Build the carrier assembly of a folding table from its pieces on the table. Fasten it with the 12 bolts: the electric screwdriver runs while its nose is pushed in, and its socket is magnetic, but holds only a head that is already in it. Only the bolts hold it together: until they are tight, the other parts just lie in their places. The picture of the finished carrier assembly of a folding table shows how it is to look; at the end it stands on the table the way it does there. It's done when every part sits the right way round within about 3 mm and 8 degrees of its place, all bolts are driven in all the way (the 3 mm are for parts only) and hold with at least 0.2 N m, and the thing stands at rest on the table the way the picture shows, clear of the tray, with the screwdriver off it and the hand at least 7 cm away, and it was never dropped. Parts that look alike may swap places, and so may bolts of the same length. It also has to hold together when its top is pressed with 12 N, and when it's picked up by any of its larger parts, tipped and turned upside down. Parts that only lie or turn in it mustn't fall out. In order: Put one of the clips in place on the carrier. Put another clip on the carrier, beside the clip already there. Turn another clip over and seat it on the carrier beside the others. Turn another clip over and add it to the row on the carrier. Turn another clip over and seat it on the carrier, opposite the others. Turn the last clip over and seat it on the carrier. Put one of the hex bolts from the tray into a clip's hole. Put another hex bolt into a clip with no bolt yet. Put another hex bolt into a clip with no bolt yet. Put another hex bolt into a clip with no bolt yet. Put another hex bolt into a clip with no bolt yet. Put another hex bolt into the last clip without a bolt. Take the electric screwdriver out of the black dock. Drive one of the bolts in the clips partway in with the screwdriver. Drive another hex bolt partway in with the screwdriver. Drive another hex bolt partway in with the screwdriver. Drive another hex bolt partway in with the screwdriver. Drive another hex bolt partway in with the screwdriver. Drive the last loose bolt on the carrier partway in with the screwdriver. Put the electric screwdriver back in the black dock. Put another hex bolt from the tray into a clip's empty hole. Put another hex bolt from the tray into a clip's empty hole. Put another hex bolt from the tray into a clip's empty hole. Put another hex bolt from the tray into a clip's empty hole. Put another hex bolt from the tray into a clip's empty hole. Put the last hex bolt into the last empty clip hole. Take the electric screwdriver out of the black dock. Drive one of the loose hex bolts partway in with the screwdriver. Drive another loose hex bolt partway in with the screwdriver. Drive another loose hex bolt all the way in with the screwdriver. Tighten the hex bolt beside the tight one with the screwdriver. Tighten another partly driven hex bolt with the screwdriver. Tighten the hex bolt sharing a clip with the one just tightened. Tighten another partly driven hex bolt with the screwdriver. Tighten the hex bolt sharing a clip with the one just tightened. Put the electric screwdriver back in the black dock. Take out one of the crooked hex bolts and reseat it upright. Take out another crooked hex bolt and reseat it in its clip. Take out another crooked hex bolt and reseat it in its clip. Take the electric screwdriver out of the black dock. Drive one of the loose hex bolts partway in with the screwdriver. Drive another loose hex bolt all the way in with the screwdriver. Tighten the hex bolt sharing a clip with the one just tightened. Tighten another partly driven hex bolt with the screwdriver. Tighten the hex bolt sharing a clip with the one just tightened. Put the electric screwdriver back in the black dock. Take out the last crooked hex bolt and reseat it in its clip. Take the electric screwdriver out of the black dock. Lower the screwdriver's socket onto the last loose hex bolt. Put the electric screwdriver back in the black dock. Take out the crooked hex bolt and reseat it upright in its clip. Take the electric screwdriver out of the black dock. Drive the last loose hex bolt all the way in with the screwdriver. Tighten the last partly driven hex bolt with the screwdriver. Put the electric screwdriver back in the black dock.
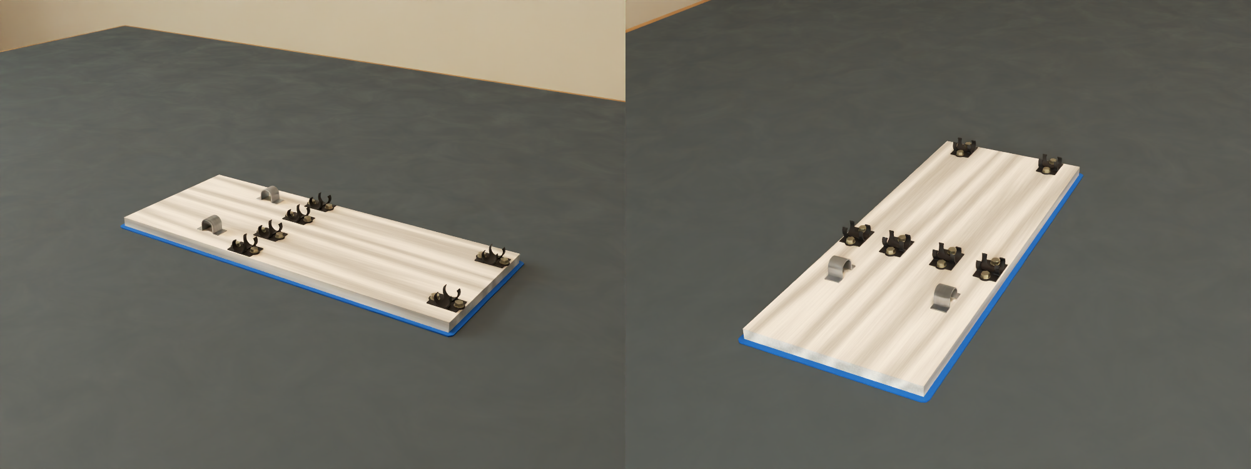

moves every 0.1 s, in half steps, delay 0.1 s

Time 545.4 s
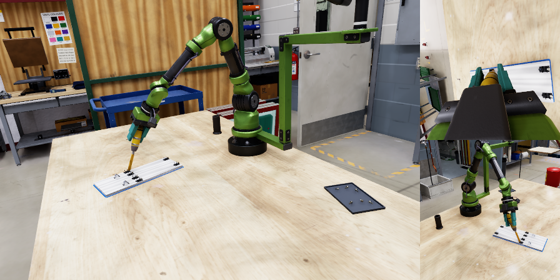C520 R416589516445583509572542555034e508493524

R499476498
R499480496503500498500
R500486490507498493500
R500490480512498486500
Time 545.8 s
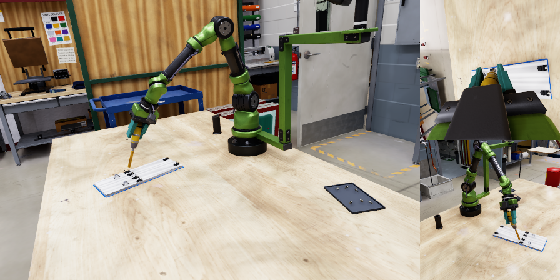C520 R416585515446584511573540556034e509493525

R500490473518498480500
R500492466522498476500
R500494463523498474500
R500496463521498475500
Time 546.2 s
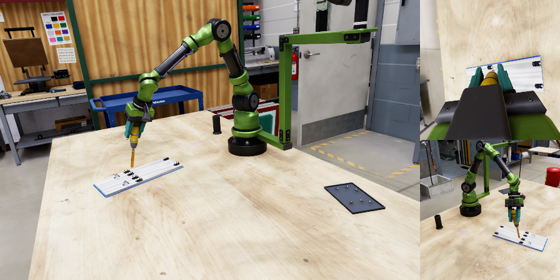C520 R416583509459589522576520561034e503497518

R501498470518498477500
R501500477513500483500
R499500488509500491500
R499498496
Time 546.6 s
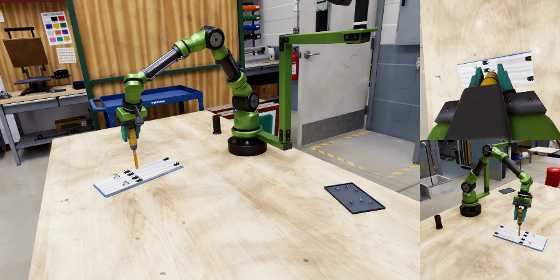C520 R416583503473590533578501563034e498502512

hold
hold
hold
hold
Re509506481
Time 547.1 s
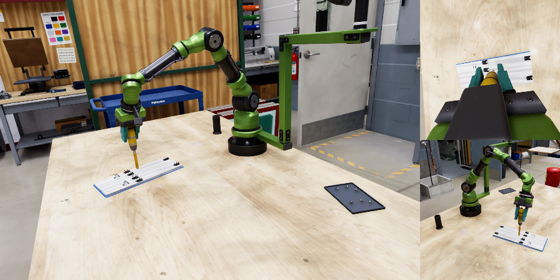C520 R416583503473590533577500564034e498502512

hold
hold
R500498500
hold
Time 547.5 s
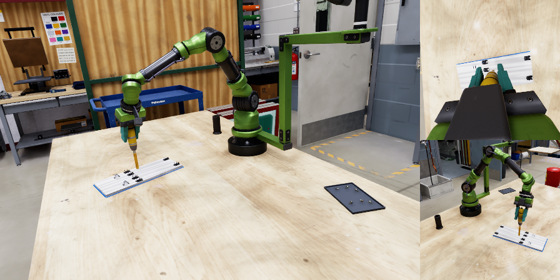C520 R416583503473590533577500564034e499502510

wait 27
R499500498
R496500498
R496500498
R496500498
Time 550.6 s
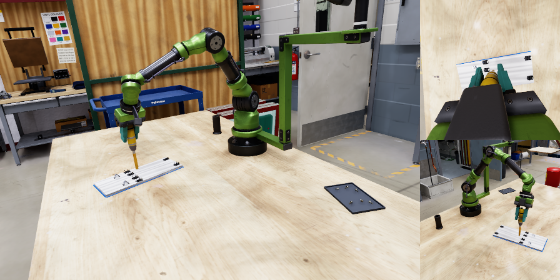C520 R415583503473590533577500563034e499503509

R496500498
R494500499
R494500499
R495502496
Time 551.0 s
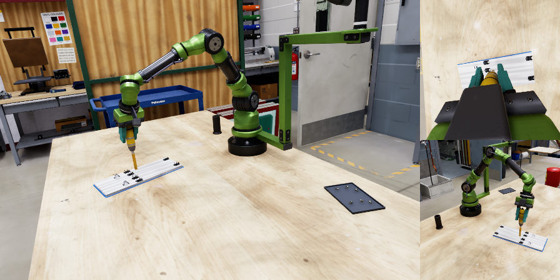C520 R414583502473590533577500563034e498503509

R495502496
R496500498
R496500498
R496500498
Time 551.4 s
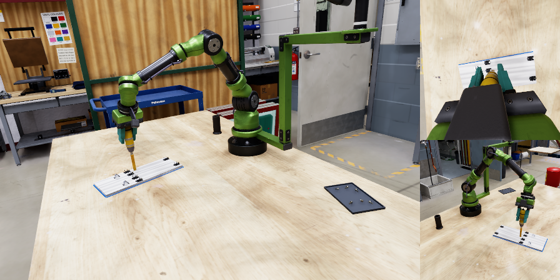C520 R413584502473590533577500564034e497504508

R494500499
R494500499
R496500498
R496500498
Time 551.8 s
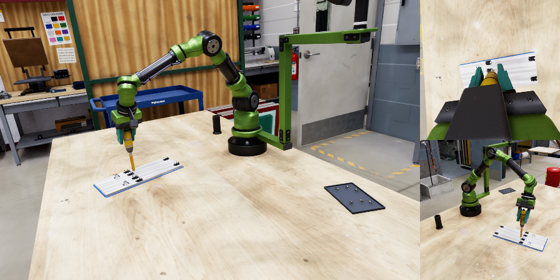C520 R412584501473590533577500564034e496505508

R495500496
R495502496
R496500498
hold
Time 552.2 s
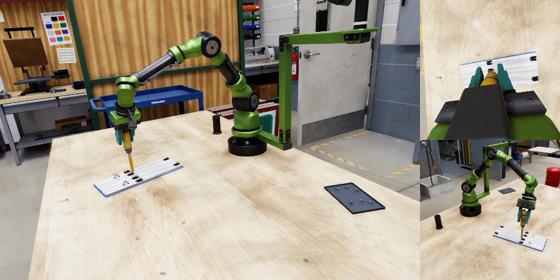C520 R411585501473590533577500563034e495506507

hold
hold
hold
hold
hold
hold
hold
hold
hold
hold
hold
R500500500
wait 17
R500498500
hold
hold
hold
R500498500
hold
hold
hold
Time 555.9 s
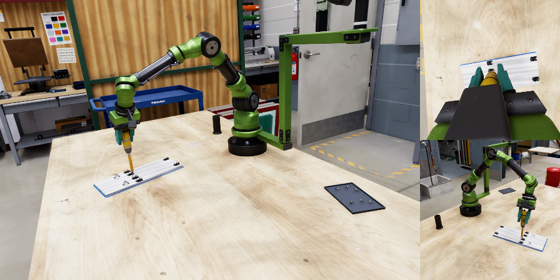C520 R411584501473590533577500564034e495506507

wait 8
R500502500
R500506500
R500508500
R500506500
hold
